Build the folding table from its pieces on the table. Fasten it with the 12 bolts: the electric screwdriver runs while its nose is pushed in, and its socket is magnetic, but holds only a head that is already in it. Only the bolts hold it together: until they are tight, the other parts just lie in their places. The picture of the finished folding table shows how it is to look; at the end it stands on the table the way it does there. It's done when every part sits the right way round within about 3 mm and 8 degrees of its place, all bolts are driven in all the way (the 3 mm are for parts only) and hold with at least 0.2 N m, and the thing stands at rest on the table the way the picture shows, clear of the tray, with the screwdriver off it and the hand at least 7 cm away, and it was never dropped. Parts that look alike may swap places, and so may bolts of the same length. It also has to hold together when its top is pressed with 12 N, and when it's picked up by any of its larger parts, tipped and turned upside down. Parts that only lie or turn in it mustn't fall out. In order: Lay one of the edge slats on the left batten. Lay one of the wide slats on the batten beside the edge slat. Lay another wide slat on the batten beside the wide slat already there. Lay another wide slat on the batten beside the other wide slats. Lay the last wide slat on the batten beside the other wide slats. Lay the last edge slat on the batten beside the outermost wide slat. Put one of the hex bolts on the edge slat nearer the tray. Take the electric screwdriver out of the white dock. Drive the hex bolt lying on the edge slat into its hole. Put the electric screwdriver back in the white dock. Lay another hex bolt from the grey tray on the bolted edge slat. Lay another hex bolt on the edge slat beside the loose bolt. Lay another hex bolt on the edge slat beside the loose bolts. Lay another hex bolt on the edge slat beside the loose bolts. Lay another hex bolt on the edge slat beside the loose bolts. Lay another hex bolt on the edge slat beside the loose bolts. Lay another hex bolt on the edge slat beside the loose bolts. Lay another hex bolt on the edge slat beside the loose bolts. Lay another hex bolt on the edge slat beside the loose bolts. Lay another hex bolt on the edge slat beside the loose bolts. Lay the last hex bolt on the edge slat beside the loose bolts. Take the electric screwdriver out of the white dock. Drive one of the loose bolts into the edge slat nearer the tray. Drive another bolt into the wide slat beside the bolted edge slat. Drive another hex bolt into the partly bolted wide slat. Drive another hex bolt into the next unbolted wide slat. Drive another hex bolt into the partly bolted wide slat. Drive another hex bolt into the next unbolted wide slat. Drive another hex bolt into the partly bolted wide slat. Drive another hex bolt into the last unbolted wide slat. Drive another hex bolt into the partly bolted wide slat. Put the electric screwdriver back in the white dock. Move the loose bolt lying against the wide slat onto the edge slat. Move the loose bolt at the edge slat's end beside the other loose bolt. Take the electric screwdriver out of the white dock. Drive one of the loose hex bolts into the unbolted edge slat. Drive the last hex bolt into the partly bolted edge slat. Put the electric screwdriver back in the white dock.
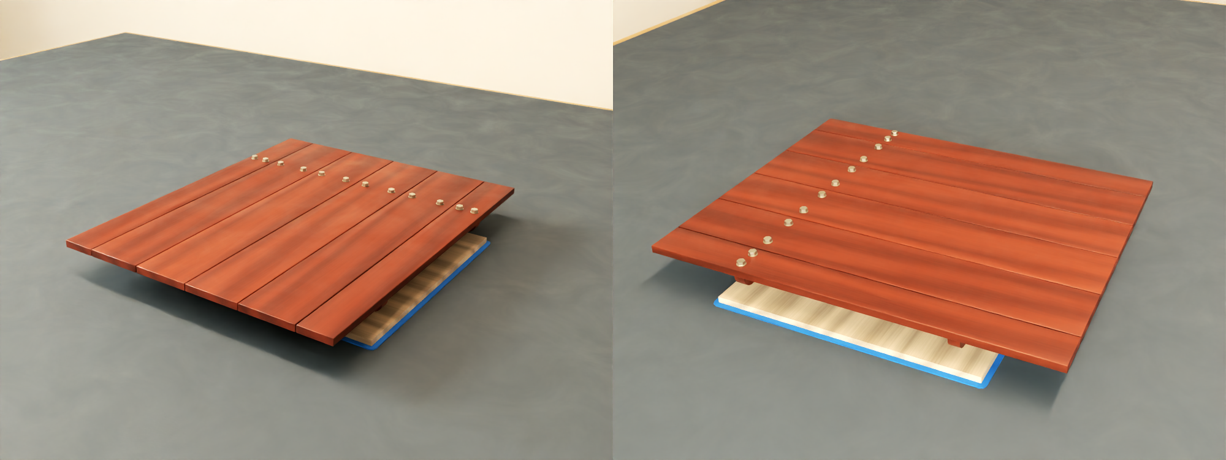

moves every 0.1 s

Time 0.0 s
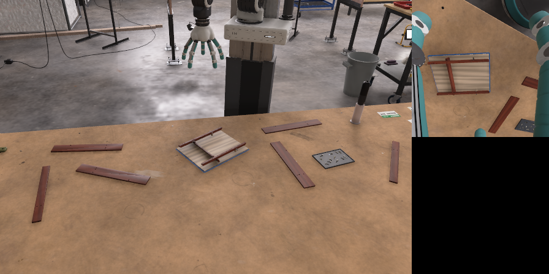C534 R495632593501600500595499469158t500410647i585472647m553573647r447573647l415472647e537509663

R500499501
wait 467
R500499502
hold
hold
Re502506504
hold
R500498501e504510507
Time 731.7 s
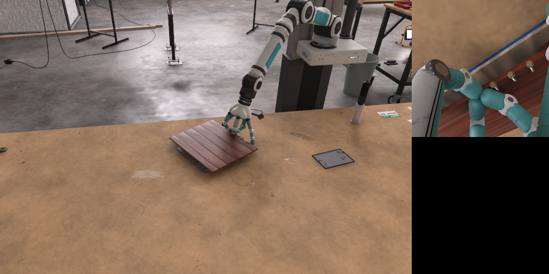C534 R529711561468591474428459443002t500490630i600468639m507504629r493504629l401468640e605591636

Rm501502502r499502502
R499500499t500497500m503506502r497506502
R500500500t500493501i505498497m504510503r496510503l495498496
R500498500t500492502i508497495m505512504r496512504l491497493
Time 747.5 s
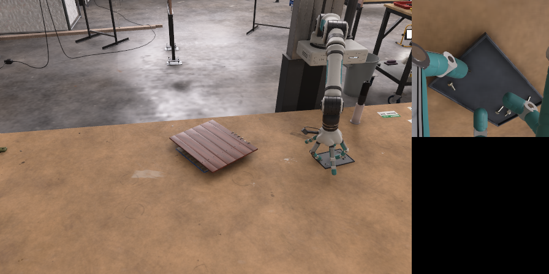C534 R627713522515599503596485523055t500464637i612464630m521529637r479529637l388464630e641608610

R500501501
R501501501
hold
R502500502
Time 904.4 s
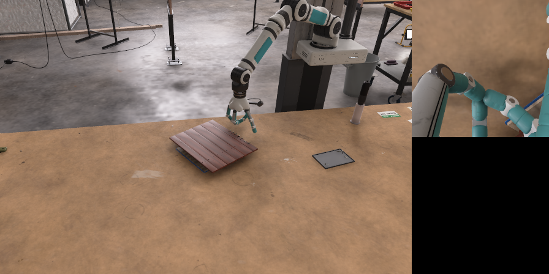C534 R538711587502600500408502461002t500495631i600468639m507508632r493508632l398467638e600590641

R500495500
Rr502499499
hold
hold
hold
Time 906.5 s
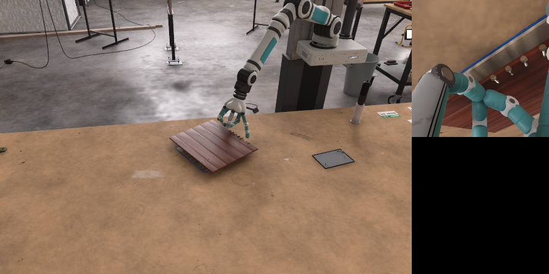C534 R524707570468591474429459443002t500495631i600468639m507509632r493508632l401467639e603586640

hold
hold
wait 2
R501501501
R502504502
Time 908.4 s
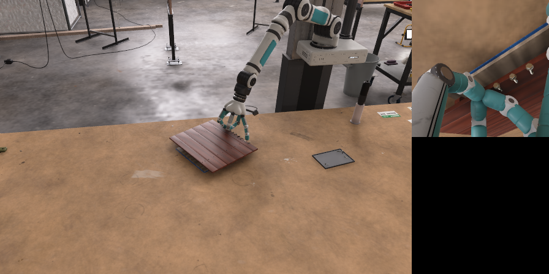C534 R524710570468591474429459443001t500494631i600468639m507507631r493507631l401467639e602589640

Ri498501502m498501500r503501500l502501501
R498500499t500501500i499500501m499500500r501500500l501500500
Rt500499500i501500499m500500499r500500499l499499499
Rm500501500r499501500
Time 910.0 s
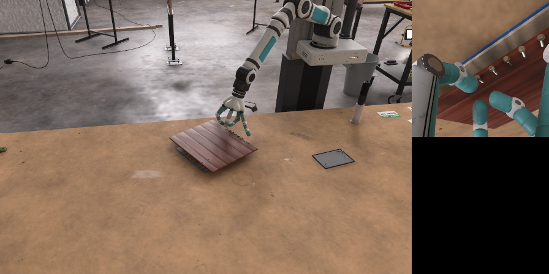C534 R522705570468591474429459443020t500482632i609465632m511515632r489515633l388464629e602586641

Ri502499498
Ri502499498
hold
Ri504499496
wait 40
R500496500
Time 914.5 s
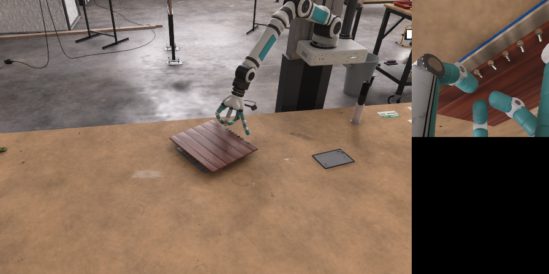C534 R522704570468591474429459443020t500482632i608465633m511514632r490514633l387464629e602585641

R500493500
R501490500
R501490501
R501492501
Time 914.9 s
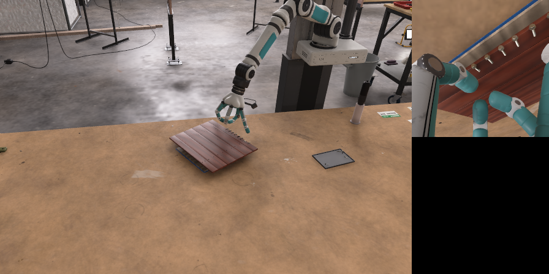C534 R522701570468591474429459443020t500482632i608465633m511514632r490514633l387464629e603584642

hold
hold
hold
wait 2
B500494500
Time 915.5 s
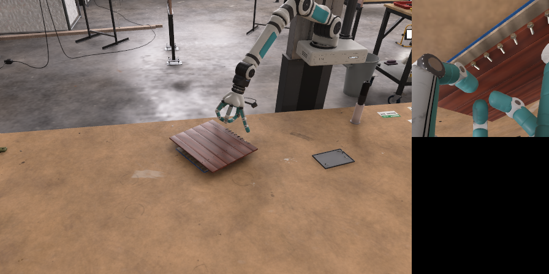C534 R522700570468591474429459443020t500482632i608465633m511514632r490514633l387464629e603583642

B500482500
B500467500
B501456500
B501451500
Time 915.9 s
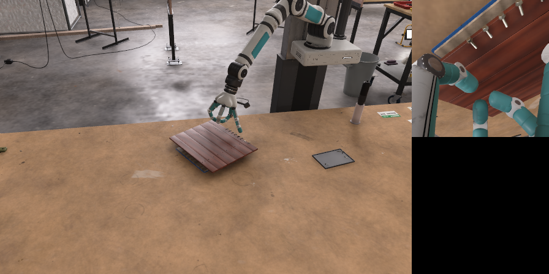C534 R510700568468591474429458444020t500482632i608465633m511514632r490514633l387464629e591583640

B500453500
B500461500
R502497502500500500500 B500474500
R503497501
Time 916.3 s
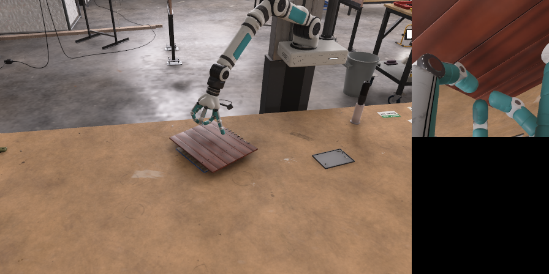C534 R492701565469591474428459443020t500482632i608465633m511514632r490514633l387464629e575583638

hold
hold
hold
hold
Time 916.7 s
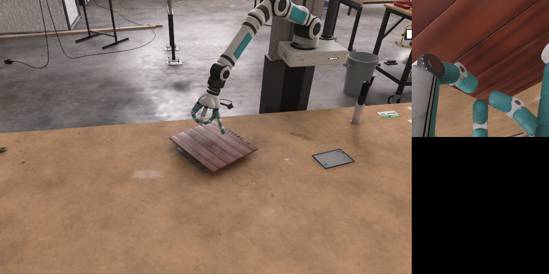C534 R493700565468591474429459443020t500482632i608465633m511514632r490514633l387464629e575583638

hold
hold
hold
hold
hold
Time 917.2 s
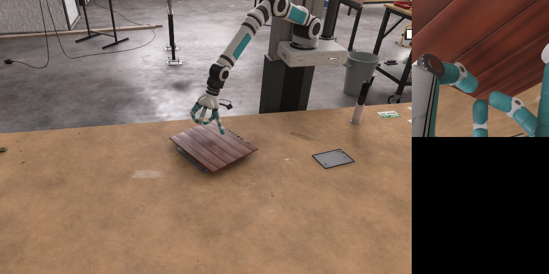C534 R493700565468591474428459443020t500482632i608465633m511514632r490514633l387464629e574584638

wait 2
Rr500501500
R506499499501497500500t500496500m502503500r498503500
R514499496504492501500t500493500m504506500r495506500
R525498491507484502500t500490500m506508500r494508500
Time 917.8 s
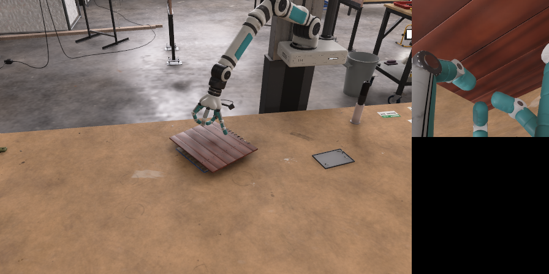C534 R497700564470592475434461436029t500477632i608465633m513518632r487518633l387464629e575583637

R536497486510477503500t500489501m507509501r493509501
R544497483511473503500t500489505m507510505r493510505
R548497484512470503500
R550498484512469502500
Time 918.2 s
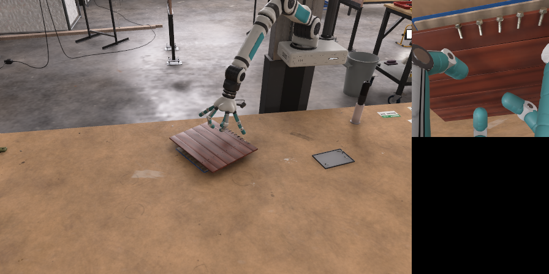C534 R516700557475594479468471410054t500465637i608465633m521528637r479528637l387464629e583579633

R551498482512469501500
R551499482511468501500
R549498482510468501500
R548498483510468500500
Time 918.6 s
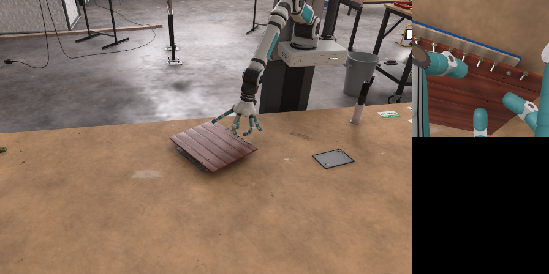C534 R537700549481597484514487402056t500464638i608465633m521529637r479529637l387464629e591577628

R548500482510468500500
R548500482509468499500
R548499483508468499500
R548497483507467498500
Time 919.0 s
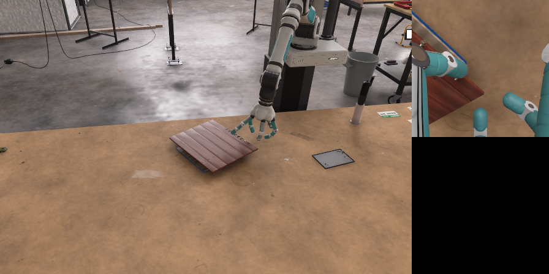C534 R558700542488599490558499419056t500464637i608465633m521529637r479529637l387464629e600577623

R549497483507467498500
R549498482507467498500
R550500481506467497500
R550501482506467496500
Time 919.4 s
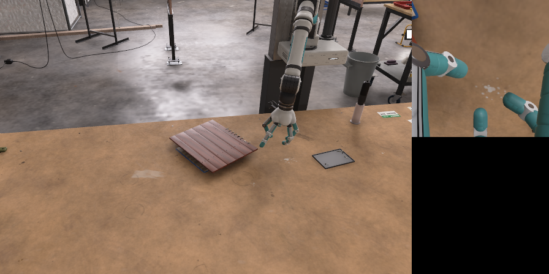C534 R579700534495600496590503456056t500464637i608465633m521529637r479529637l387464629e608580618

R549500483505468496500
R549499483504467496500
R549498483504467495500
R548498483503467495500
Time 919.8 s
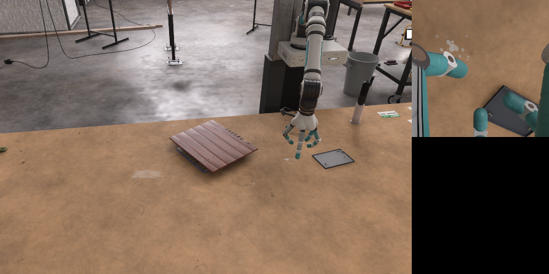C534 R600700527502600502600498503056t500464637i608465633m521529637r479529637l387464629e616585613

R547499483503467494500
R548500482502467494500
R548499481501467493500
R544504483501470493500
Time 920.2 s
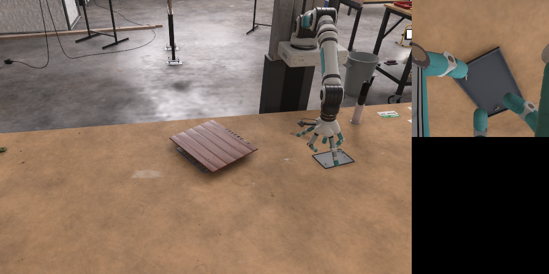C534 R621700519508599507586489550056t500464637i608465633m521529637r479529637l387464629e624594608

R536514486501476494500
R523521491500484496500
R510521497
R501514501
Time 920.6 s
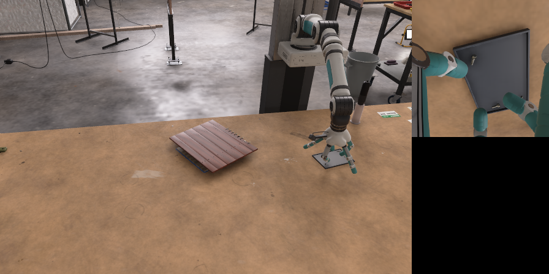C534 R630708515511599510574485565056t500464637i608465633m521529637r479529637l387464629e628606604

R499506501
hold
hold
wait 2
R500502502
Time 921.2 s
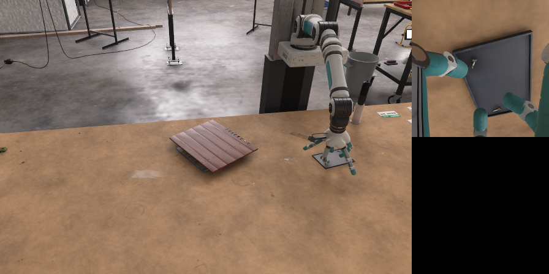C534 R629709515511599509574485565056t500464637i608465633m521529637r479529637l387464629e628607604

R500508502
R500512502
R499509502
R499505502
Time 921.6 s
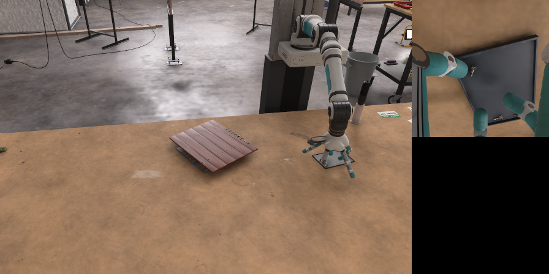C534 R629714516511599509574485565056t500464637i608465633m521529637r479529637l387464629e628610603

R500503502
R500502502
R500501501
R500501502
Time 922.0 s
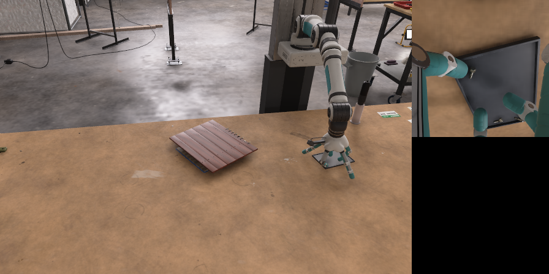C534 R630715516511599509575485565056t500464637i608465633m521529637r479529637l387464629e628610603

R501501503
R501500505
R500500507
R500500508
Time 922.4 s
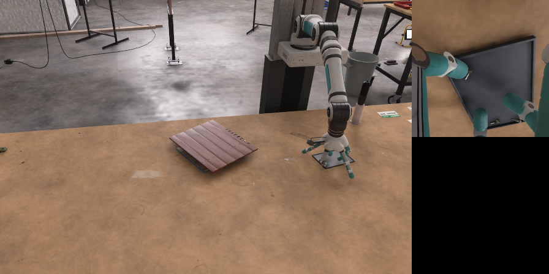C534 R630715518511599509575486565055t500465637i608465633m521529637r479529637l387464629e628608604

R500499508
R500499508
R501499508t500499500
R501497506
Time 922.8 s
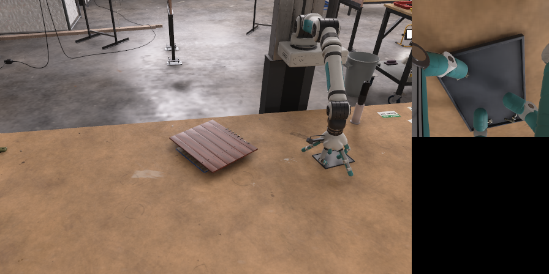C534 R630715521511599509575486565056t500464637i608465633m521529637r479529637l387464629e628604604

R500492503
R497484500499499501500t500497503m502502503r498502503
R492476499498499502500t500494508m504505508r496505508
R484471497497500503500t500494507r496505507
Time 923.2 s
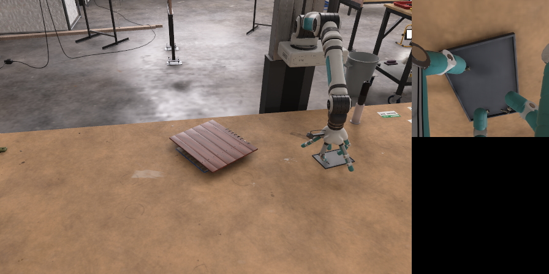C534 R628708520509599507574488566066t500459643i608465633m524533643r476533643l387464629e628599606

R473470494495500505500
R469474493495500506500
R475480495496500505500t500500501m500500501
R485487497497500504500
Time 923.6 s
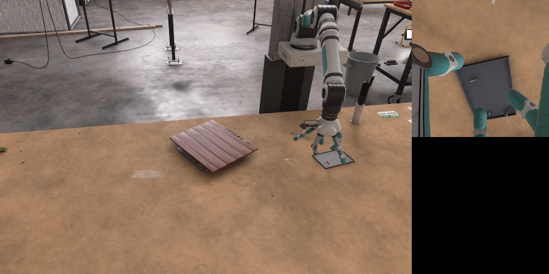C534 R617698517502600501575498566070t500457645i608465633m525534645r474535645l387464629e625592608

R493493499
hold
hold
hold
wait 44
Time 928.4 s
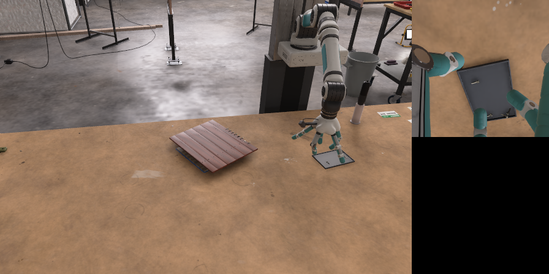C534 R616698517501600500575499566070t500457646i608465633m525534646r474535645l387464629e625590609

R500499501500503500500t500503496m498498496r502497496
R501500501500508500500t500505494m497497494r504495494
R502502501500514500500t500507491m496495491r505494491
R503505501500521500500t500507492m496494491
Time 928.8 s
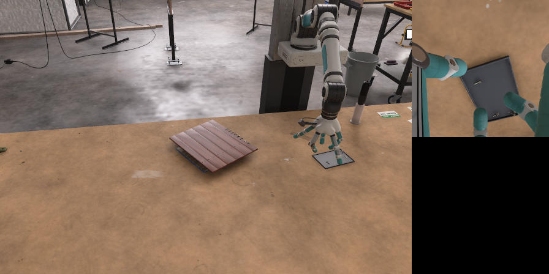C534 R617699517501600500584499554056t500464638i608465633m521529638r479529637l387464629e625591609

R504506501500527500500t500506493m495492493r503496494
R505507501500531500500t500507496m494492496r504494496
R505507501500532501500t500507499m494491499r505492498
R505507501500532501500t500506500m494492500r506491499
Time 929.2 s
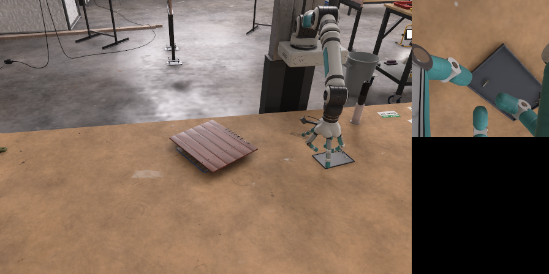C534 R619702517500600501599500512036t500473633i608465633m514520633r484522633l387464629e626593608

R506506500500532500500t500505500m497496500r506491500
R506507500500532500500t500504500m497495500r503496500
R505507500500533501500t500504500m497496500r504496500
R505507501500533501500t500505500r503497500
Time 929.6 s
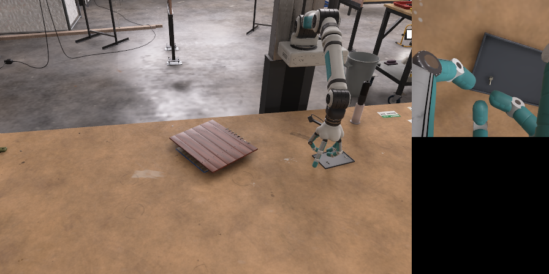C534 R621705517500600501593501464022t500478633i608465633m510514633r489515633l387464629e627595607

R505506501500532500500t500505499
R505506501500532500500t500503499m499499499r500499499
R505507501500532501500t500502498m498498498r502497498l501500501
R505507501500530501500t500504497i501499499m497496496r503495496l506502505
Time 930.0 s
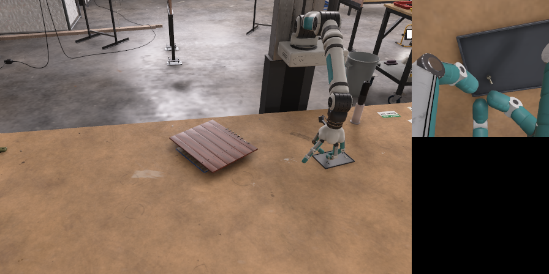C534 R623709517499600502567502425015t500483631i608465633m509512632r491512632l388464630e628597606

R504505501500526501500t500506496i497501502m496495496r504494496
R503503500500519500500i495501504r503496497l506502505
R502502501500512500500t500498503i506498494m502503503r498504503l495498496
Ri510497491l494498495
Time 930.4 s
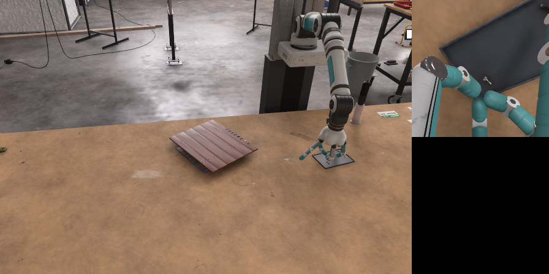C534 R625710517499600502546502411011t500486630i606466636m508510631r492510631l390464632e629599606

R500499501500501500500i509497492
Rt500499501i507498494
Ri504499496
Ri502499498
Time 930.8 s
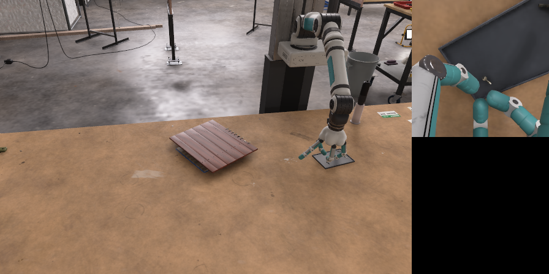C534 R625710517499600502546502411015t500484632i613463629m509513633r491513633l388464630e629599606

hold
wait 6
R501505501
R503512501500499500500
R504515502
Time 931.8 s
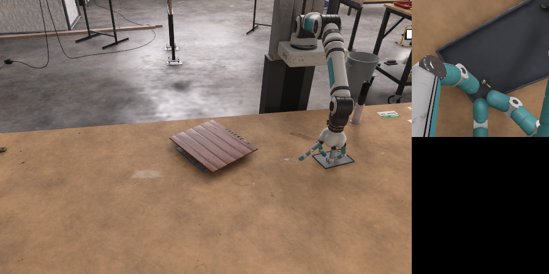C534 R625713517499600502546502411016t500484632i613463629m509513633r491513633l389464631e630601605

R503512501
R501510501
R500508500
R500505500
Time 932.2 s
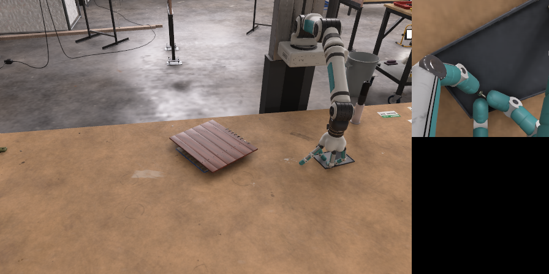C534 R626718517499600502547502412015t500484632i613463629m509513633r491513633l389464631e630604604

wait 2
R499501502
Rr499501501
Rt500501500m500500501r500500501
Rm499500500
R499502502t500502499i498501502m498498499r501498499l500499500
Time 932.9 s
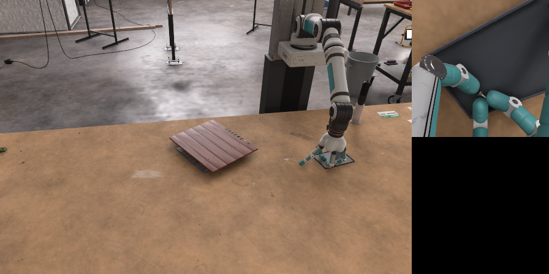C534 R626718517499600502547502412014t500485632i613463629m509512632r491512632l389464631e630604604

Rt500504497i495502505m497497497r502497497l503501503
Rt500505496i493503506m497496497r503497497l506502505
Rt500503498i493502506l507503506
Rt500500501i494502505m500500501r501499501l506502505
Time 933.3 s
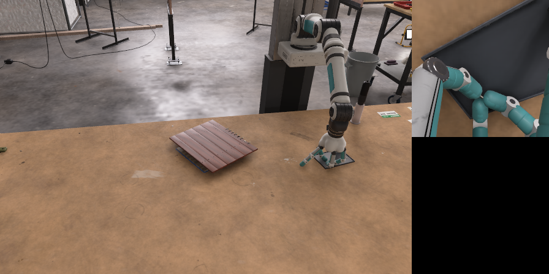C534 R626718517499600502547502412007t500489629i608465633m507509630r492510630l394466635e630605604

Ri494502505l505501503
R500502503i497501503m499500500r501499500l502501502
Rt500501500l501500501
Rl502501502
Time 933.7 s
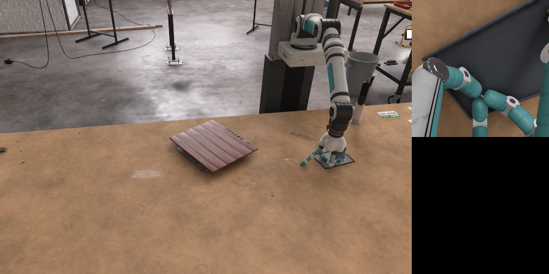C534 R626718517500600502547502412007t500488630i606466635m507509631r492510631l395466636e630605604

R499499501i499500501l500499500
Rm499499500
Rr502499500
hold
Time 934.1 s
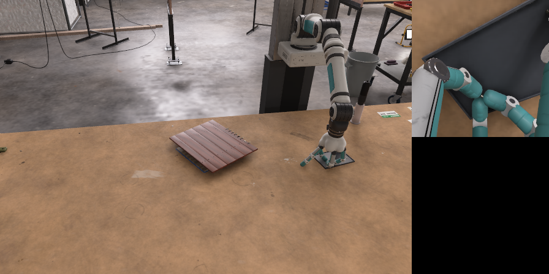C534 R626718517500600502547502412007t500489630i606466635m507508631r493509631l395466636e630605604

Rt500501500
Rm498499499r502499499
R500500501
R499501502499500500500r502498499
